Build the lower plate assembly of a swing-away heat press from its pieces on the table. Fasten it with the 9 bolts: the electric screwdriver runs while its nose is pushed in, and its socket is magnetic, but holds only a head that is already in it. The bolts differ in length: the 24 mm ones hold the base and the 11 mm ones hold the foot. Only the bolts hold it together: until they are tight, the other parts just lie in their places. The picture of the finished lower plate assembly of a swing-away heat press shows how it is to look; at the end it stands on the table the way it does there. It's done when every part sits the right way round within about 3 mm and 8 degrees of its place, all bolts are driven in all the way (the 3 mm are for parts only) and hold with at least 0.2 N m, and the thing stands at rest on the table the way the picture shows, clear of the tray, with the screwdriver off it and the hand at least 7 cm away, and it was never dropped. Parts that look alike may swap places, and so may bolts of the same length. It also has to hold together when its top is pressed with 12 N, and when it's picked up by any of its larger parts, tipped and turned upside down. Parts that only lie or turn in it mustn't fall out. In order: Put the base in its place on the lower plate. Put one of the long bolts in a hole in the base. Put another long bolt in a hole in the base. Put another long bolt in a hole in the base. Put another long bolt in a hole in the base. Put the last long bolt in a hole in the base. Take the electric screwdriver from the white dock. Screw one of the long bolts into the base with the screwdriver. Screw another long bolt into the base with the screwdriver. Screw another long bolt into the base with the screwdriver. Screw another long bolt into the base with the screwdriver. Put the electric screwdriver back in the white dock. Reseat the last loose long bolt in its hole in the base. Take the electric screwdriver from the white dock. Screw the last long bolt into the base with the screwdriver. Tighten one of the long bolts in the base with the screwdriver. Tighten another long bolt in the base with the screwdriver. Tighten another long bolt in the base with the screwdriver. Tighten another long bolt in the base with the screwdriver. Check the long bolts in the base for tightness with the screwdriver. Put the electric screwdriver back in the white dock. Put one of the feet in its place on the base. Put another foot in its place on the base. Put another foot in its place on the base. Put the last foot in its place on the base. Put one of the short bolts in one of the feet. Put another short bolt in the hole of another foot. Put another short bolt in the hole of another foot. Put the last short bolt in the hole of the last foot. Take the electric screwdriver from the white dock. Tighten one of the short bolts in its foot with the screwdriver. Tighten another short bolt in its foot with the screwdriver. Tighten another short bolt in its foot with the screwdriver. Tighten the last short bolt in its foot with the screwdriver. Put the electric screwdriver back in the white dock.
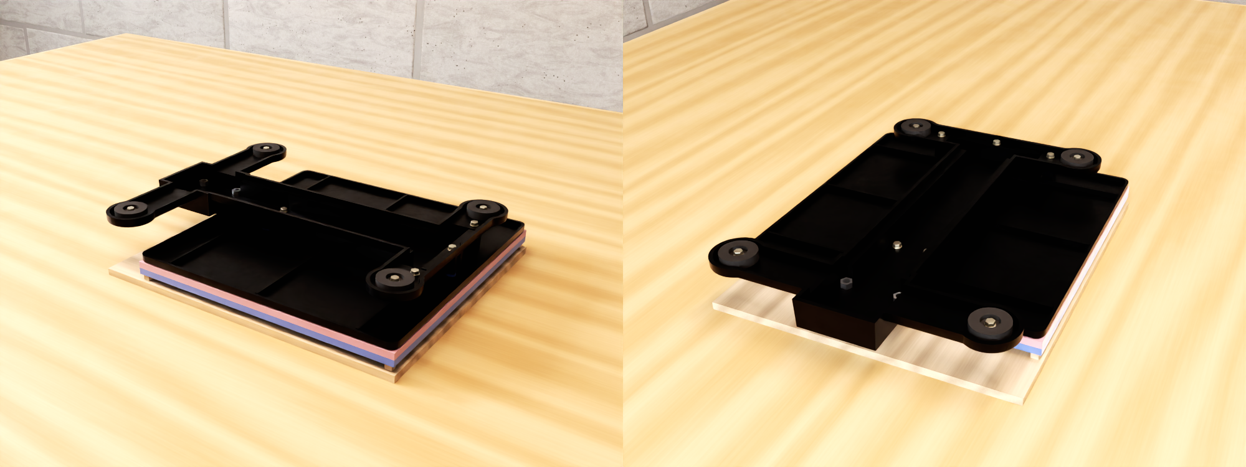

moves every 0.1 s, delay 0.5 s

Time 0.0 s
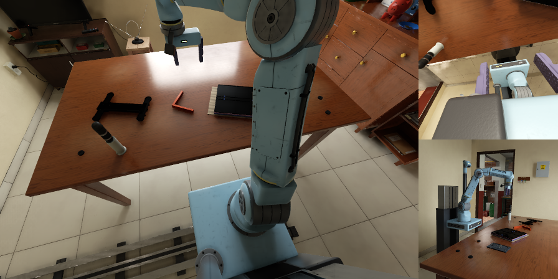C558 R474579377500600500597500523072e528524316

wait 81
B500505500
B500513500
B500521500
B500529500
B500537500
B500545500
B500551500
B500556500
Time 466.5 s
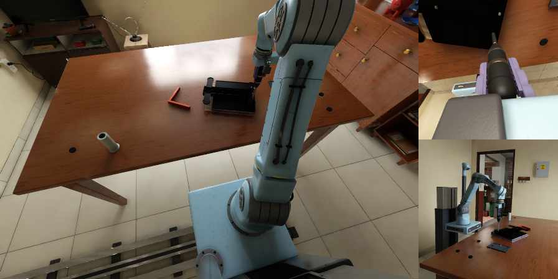C558 R553611404500600501597500523032e543530328

hold
hold
hold
hold
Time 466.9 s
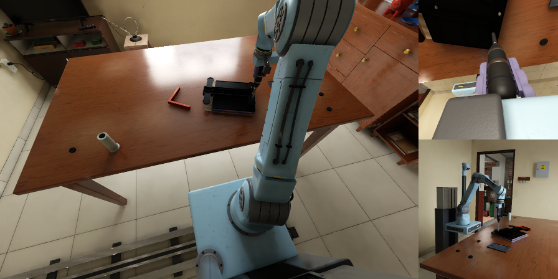C558 R553611404500600501597500523032e543530328

hold
hold
hold
hold
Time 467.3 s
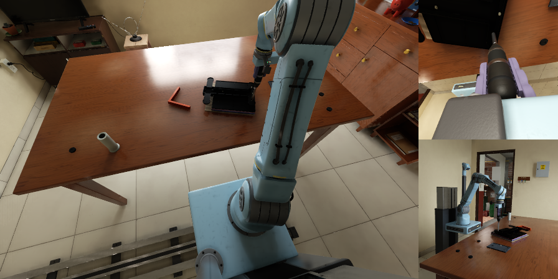C558 R553611404500600501597500523032e543530328

hold
hold
hold
hold
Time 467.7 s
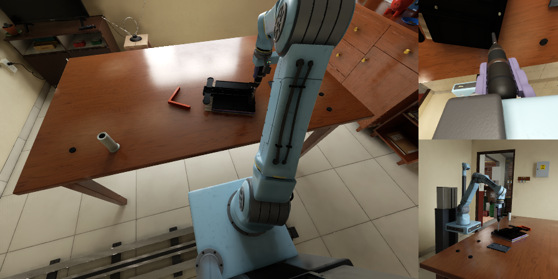C558 R553611404500600501597500523032e543530328

hold
hold
hold
hold
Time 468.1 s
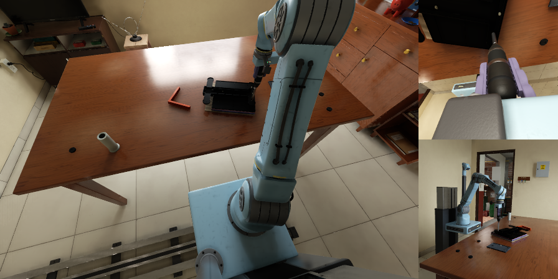C558 R553611404500600501597500523032e543530328

hold
hold
hold
hold
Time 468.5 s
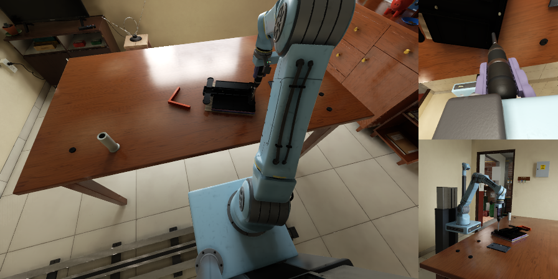C558 R553611404500600501597500523032e543530328

hold
hold
hold
hold
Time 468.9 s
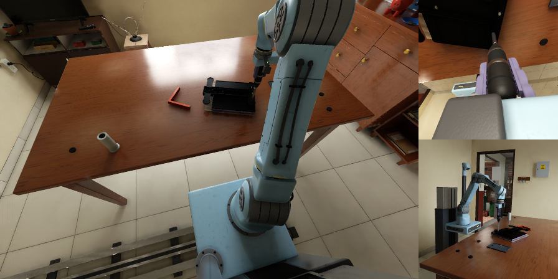C558 R553611404500600501597500523032e543530328

hold
hold
hold
hold
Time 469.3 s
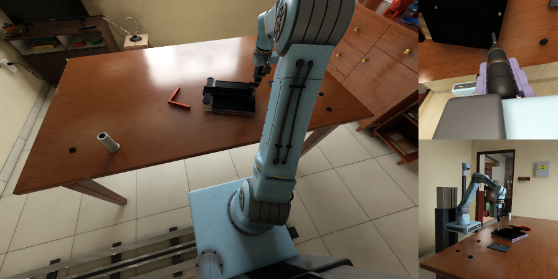C558 R553611404500600501597500523032e543530328

hold
hold
hold
hold
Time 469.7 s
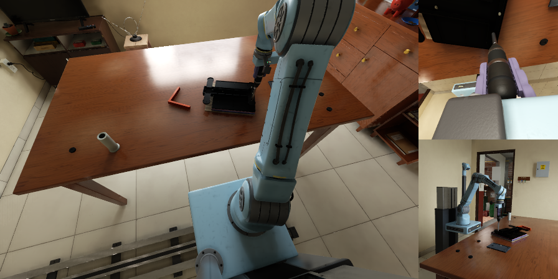C558 R553611404500600501597500523032e543530328

hold
hold
hold
hold
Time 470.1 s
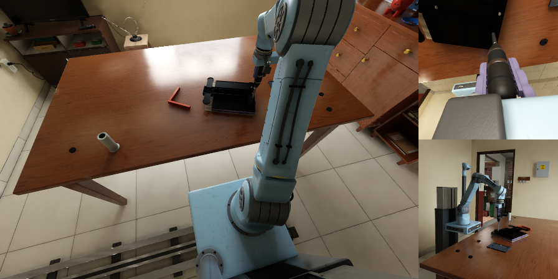C558 R553611404500600501597500523032e543530328

hold
R500499500
R500498500
hold
